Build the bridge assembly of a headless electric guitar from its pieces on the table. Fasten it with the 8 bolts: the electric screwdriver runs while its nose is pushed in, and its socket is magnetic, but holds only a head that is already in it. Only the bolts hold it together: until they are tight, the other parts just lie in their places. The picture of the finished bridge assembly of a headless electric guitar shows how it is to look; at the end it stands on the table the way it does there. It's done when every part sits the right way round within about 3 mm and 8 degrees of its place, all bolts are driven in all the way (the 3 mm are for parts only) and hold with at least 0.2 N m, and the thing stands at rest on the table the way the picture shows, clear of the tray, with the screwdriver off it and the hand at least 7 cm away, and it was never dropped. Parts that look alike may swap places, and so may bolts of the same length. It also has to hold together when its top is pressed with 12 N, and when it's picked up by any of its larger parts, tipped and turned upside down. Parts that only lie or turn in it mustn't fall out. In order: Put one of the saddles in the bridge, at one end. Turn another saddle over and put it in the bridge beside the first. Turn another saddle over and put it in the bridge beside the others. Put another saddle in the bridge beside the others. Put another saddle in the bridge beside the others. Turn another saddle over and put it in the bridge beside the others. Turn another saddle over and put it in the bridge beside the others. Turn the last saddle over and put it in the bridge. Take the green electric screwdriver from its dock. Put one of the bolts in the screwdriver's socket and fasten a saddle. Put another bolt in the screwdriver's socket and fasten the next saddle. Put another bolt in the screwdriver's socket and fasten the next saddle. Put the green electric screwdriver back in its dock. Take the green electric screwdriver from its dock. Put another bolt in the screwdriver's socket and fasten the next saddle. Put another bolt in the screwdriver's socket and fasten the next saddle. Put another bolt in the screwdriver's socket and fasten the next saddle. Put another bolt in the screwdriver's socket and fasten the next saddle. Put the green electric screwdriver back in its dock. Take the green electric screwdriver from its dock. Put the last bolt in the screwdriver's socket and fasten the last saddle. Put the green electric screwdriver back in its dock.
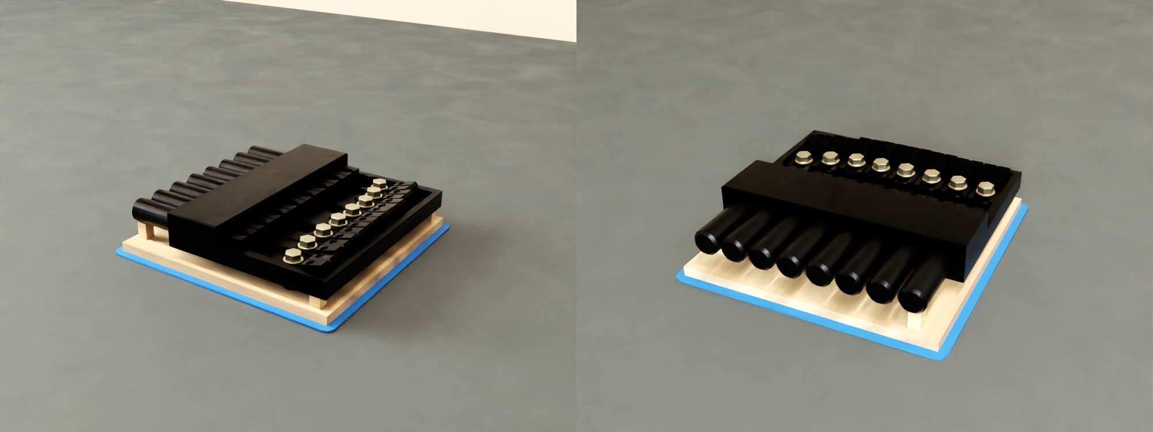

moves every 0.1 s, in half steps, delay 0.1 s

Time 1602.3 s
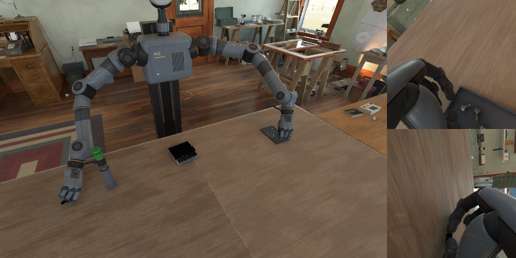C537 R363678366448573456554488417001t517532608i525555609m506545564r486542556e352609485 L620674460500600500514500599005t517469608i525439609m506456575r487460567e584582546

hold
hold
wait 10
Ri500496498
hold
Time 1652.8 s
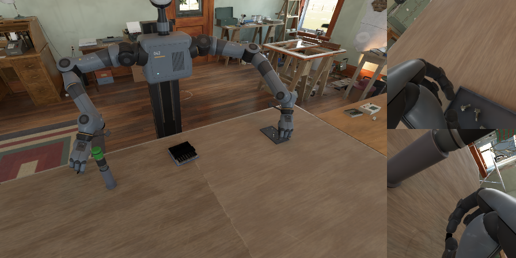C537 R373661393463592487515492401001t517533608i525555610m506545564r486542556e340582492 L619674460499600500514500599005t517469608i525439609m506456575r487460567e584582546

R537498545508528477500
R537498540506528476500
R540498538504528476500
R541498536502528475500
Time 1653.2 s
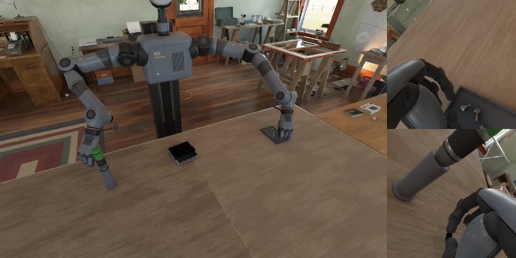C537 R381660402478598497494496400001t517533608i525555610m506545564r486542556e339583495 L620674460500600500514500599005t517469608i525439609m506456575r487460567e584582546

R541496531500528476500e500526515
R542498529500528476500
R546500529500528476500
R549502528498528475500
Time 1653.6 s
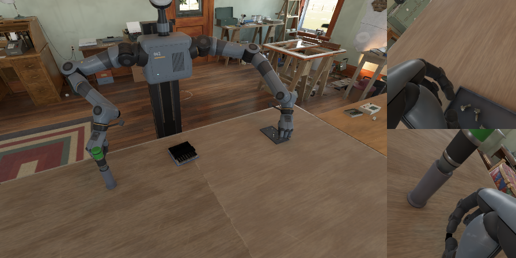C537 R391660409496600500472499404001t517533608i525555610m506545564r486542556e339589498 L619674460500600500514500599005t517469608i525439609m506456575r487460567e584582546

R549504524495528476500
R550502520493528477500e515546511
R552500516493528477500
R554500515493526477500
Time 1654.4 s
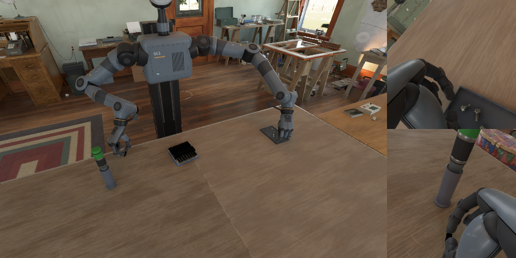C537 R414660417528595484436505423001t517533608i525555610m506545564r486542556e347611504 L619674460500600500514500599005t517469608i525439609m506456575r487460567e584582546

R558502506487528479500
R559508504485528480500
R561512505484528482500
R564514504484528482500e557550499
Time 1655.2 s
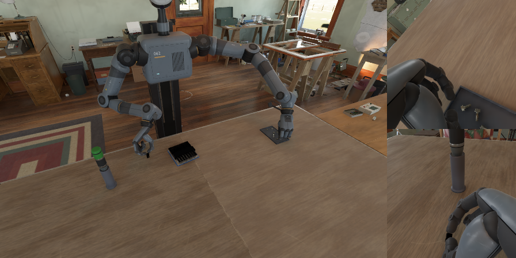C537 R440663417538577448413511453001t517533608i525555610m506545564r486542556e370634504 L620674460500600500514500599005t517469608i525439609m506456575r487460567e584582546

R547528503485520489500
R529530504490512493500
R512530503
R502522501
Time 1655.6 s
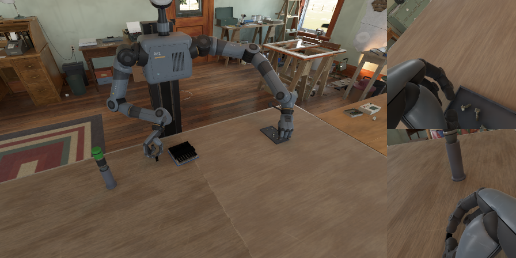C537 R449669418535569437408513463001t517533608i525555609m506545564r486542556e381640504 L620674460500600500514500599005t517469608i525439609m506456575r487460567e584582546

R499512502i500495497
hold
hold
Rt500503499i500498499
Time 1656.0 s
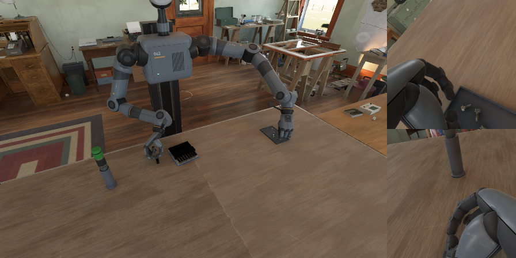C537 R449671418535569437408513463000t518537606i524551607m506545564r486542556e382640504 L620674460500600500514500599005t517469608i525439609m506456575r487460567e584582546

Ri500498500
Rt500503500
hold
Rt500503499i500498499
Rt500503499i500497499
Rt500503499
hold
Ri500497499
Rt501504499
hold
Ri500497498
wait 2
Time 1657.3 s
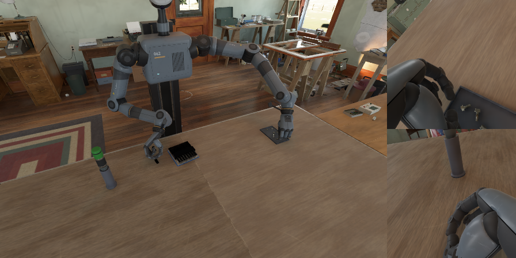C537 R449671418535569437408513463000t517539607i524549608m506545564r486542556e382640504 L620674460500600500514500599005t517469608i525439609m506456575r487460567e584582546

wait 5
R500504500
R502506501
R503506499
R501506498502502501500
R500506500
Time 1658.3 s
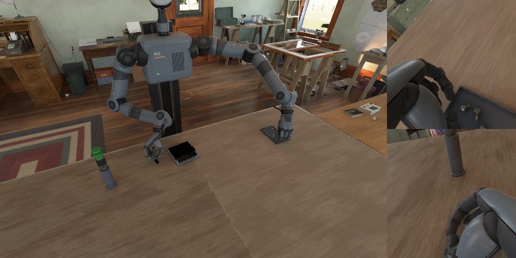C537 R449672418535569437408513463000t517539607i524549608m506545564r486542556e382640504 L620674460500600500514500599005t517469608i525439609m506456575r487460567e584582546

R500504500500500500500
R498504499
hold
R500502500
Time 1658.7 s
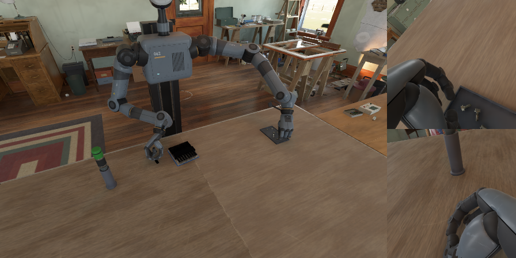C537 R449673418535569437408513463000t517539607i524549608m506545564r486542556e382641504 L620674460500600500514500599005t517469608i525439609m506456575r487460567e584582546

R500502500
R500504500
R500504500
R499504502
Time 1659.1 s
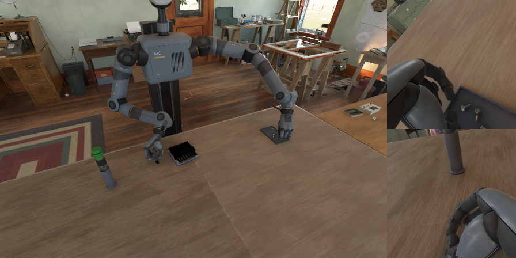C537 R449674417535569437408513463000t517539607i524549608m506545564r486542556e382641504 L620674460500600500514500599005t517469608i525439609m506456575r487460567e584582546

hold
R500504500
Re509504510
R500502500
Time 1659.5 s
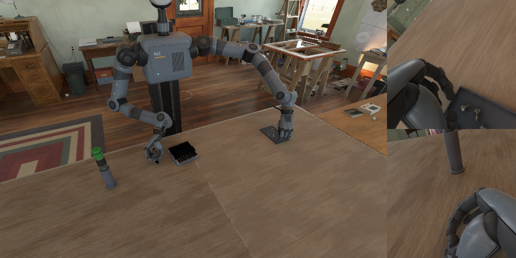C537 R449675418535569437408513463000t517539607i524549608m506545564r486542556e382641504 L620674460500600500514500599005t517469608i525439609m506456575r487460567e584582546

hold
hold
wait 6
R499498502
R498494505
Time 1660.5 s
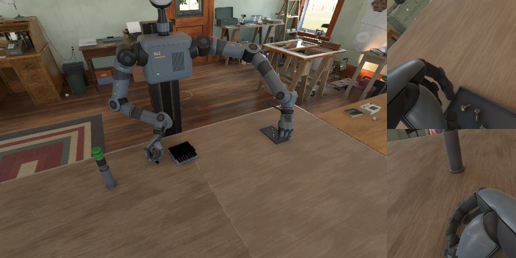C537 R449675418535569437408513463000t517539607i524549608m506545564r486542556e383641506 L620674460500600500514500599005t517469608i525439609m506456575r487460567e584582546

R496492509
R494494508
R494500508
R494506508
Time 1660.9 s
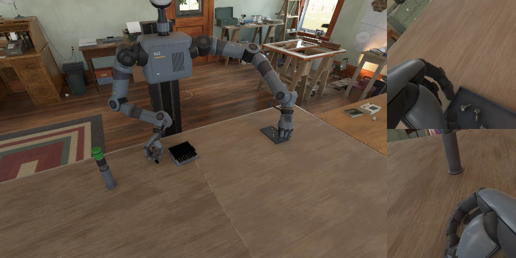C537 R448674419535569437408513463000t517539607i524549608m506545564r486542556e382641507 L620674460500600500514500599005t517469608i525439609m506456575r487460567e584582546

R497506507
R498504504t500498500i500504500m500499504r500499503
Rt500492500i501512501m500498507r500499505
Rt500489502i502514501m500500508r500497507
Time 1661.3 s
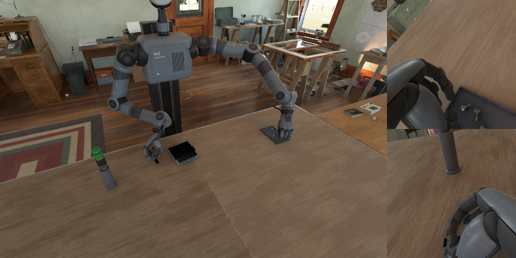C537 R448675420535569437408513463000t517539607i524550608m506545564r487542557e382641508 L620674460500600500514500599005t517469608i525439609m506456575r487460567e584582546

Rt500491501i501512501m500500506r500498507
Rt500495500m500500505r500500506
Rr500501503
hold
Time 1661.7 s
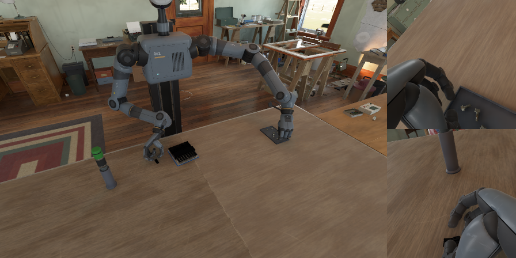C537 R448675420535569437408513463009t517528608i526565609m506544573r487540565e382641508 L620674460500600500514500599005t517469608i525439609m506456575r487460567e584582546

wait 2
R500496500
R500490500
R500480500
R500470500
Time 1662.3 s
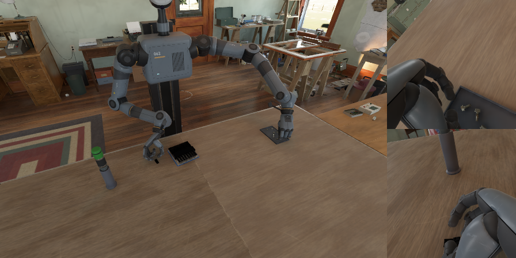C537 R448674420535569437408513463010t517528607i526565609m506543575r487540567e382641508 L620674460500600500514500599005t517469608i525439609m506456575r487460567e584582546

R500470500
R500482500
hold
hold
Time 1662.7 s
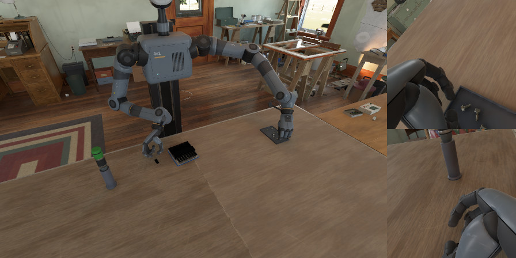C537 R448669420535569437408513463010t517528607i526565609m506543575r487540567e382641508 L620674460500600500514500599005t517469608i525439609m506456575r487460567e584582546

hold
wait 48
R505494489500498500500
R513484471502492501500e502498470
R516476459504482502500
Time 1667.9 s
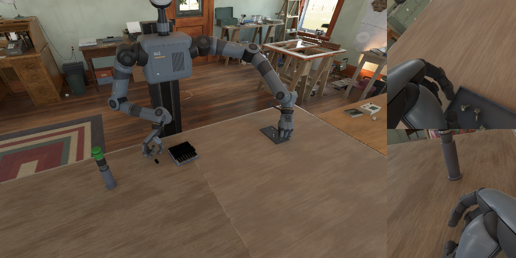C537 R448668420535569437408513463010t517528607i526565609m506543575r487540567e382641508 L619674460500600500514500599005t517469608i525439609m506456575r487460567e584582546

R513474456503472503500
R510476463503464503500
R508480471505462504500
R508484477505462504500e460474471
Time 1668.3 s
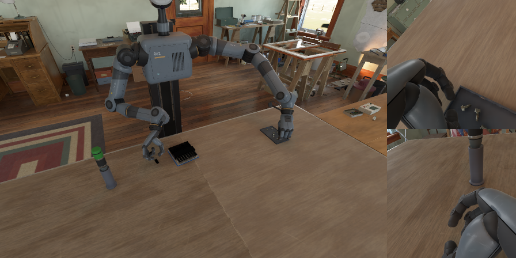C537 R452664411545572446416512447010t517528607i526565609m506543575r487540567e379639500 L620674460500600500514500599005t517469608i525439609m506456575r487460567e584582546

R509486480505462504500
R505486483505462504500
R504488486504464506500
R503490488502462505500e461464474
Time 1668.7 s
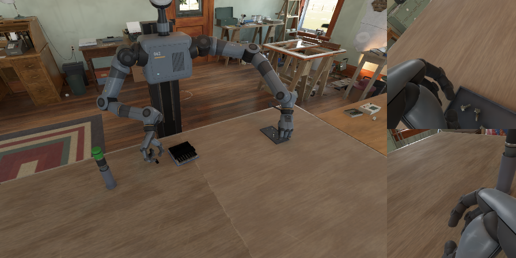C537 R454661407555575463434512426010t517528607i526566609m506543575r487540567e371633494 L620674460500600500514500599005t517469608i525439609m506456575r487460567e584582546

R503490488502462505500
R502490490502462505500
R501490492502464505500
R501492492502464505500
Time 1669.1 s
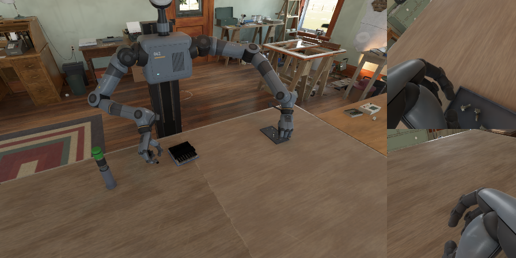C537 R455659405559578481457511411010t517528607i526566609m506543575r487540567e364625489 L619674460500600500514500599005t517469608i525439609m506456575r487460567e584582546

R501494494502462505500e471448467
R501496494501462507500
R500498496499464506500
R500498496499464506500
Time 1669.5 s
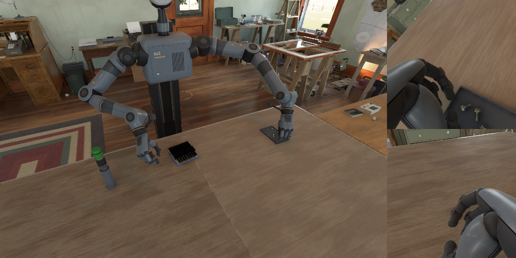C537 R456658404558581498482510402010t517528607i526566609m506543575r487540567e358615482 L620674460500600500514500599005t517469608i525439609m506456575r487460567e584582546

R501498498499462506500
R500498500499462506500
R500498500499464506500
R500498500498464505500
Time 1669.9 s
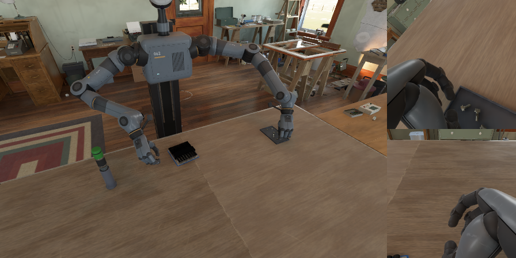C537 R456657404553584513510510401010t517528607i526566609m506543575r487540567e355605476 L620674460500600500514500599005t517469608i525439609m506456575r487460567e584582546

R500498500498462505500
R499498502498462505500
R501498503498462505500
R501500503498464505500
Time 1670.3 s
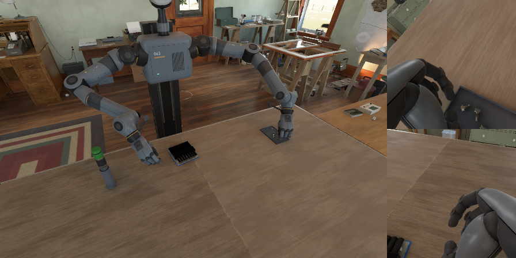C537 R456657404544586525536509407010t517528607i526566609m506543575r487540567e355595469 L620674460500600500514500599005t517469608i525439609m506456575r487460567e584582546

R501498503498464505500
R502498505496462505500
R500498504496462505500
R501500507496462505500
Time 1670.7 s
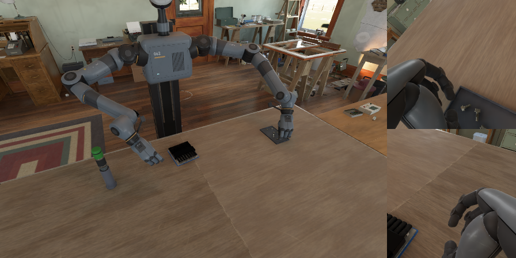C537 R456657406533588533560508420010t517528607i526566609m506543575r487540567e357590464 L620674460500600500514500599005t517469608i525439609m506456575r487460567e584582546

R502500505494462504500
R502500505494462504500
R499498506494462504500
R499498506495462502500
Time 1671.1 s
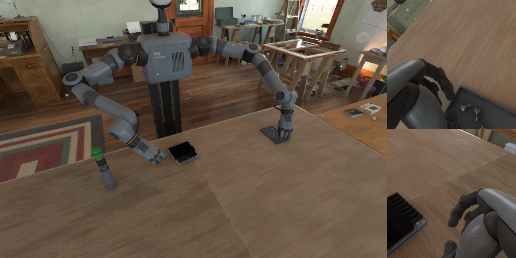C537 R456657407520591537579508439010t517528607i526566609m506543575r487540567e361591460 L620674460500600500514500599005t517469608i525439609m506456575r487460567e584582546

R499500508495464502500
R499500508495464502500
R499500508495462502500
R501498507493462501500
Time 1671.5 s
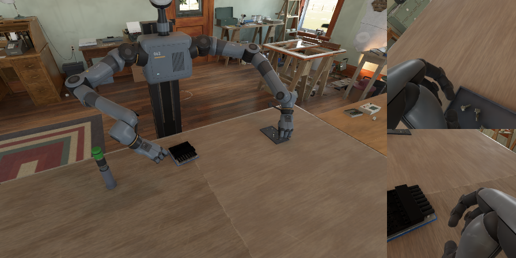C537 R456657409508592537593507463010t517528607i526566609m506543575r487540567e365593458 L620674460500600500514500599005t517469608i525439609m506456575r487460567e584582546

R501498507493464501500
R500500509494464499500e520500485
R500500511494462499500
R500500511494462499500
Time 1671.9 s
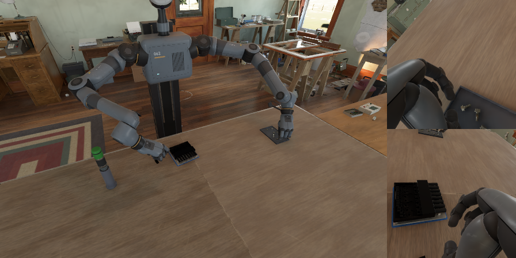C537 R456657411498594534599506490010t517528607i526566609m506543575r487540567e369594455 L620674460500600500514500599005t517469608i525439609m506456575r487460567e584582546

R500500511494462499500
R498500510496464500500
R500500511496464498500
R498498510495464498500
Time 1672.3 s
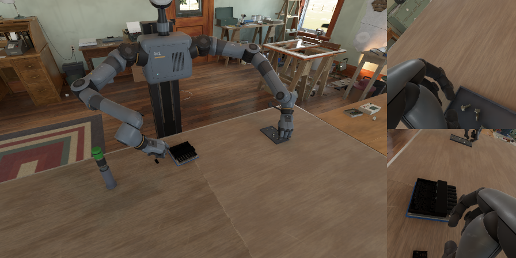C537 R455657413490596528598505517010t517528607i526566609m506543575r487540567e373595452 L620674460500600500514500599005t517469608i525439609m506456575r487460567e584582546

R497498512495462498500
R497498512495462498500
R499500513495464496500
R500500511495464496500
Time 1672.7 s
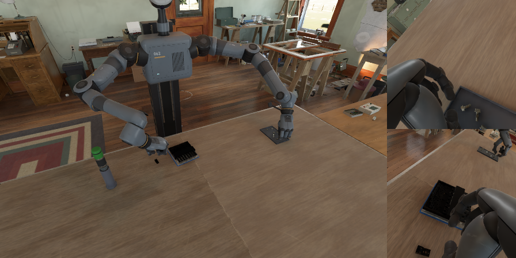C537 R454657416485597520590504544010t517528607i526566609m506543575r487540567e377596450 L620674460500600500514500599005t517469608i525439609m506456575r487460567e584582546

R498500510495462496500
R498500510495462496500
R497500512497464497500
R496500509497464497500e513494490
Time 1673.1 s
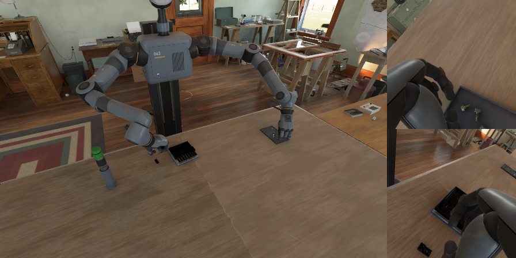C537 R454657418485598512574503567010t517528607i526566609m506543575r487540567e380596449 L620674460500600500514500599005t517469608i525439609m506456575r487460567e584582546

R496502509498462495500
R498504510496462494500
R498508510498464495500
R496508509498464495500
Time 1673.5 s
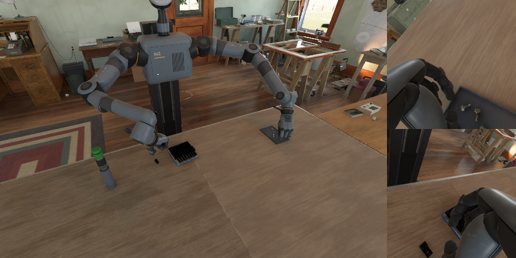C537 R453658420486599506553503584010t517528607i526566609m506543575r487540567e382596448 L619674460500600500514500599005t517469608i525439609m506456575r487460567e584582546

R496510509498462495500
R498510510499462493500
R499512508501464494500
R497512507500464496500
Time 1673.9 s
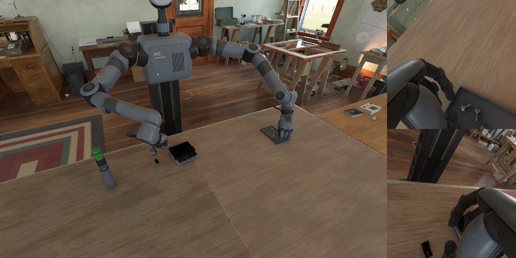C537 R452660421490599501528502596010t517528607i526566609m506543575r487540567e385597447 L620674460500600500514500599005t517469608i525439609m506456575r487460567e584582546

R497514507500464496500
R498516505501462494500
R498518505501462494500
R498522505501464494500
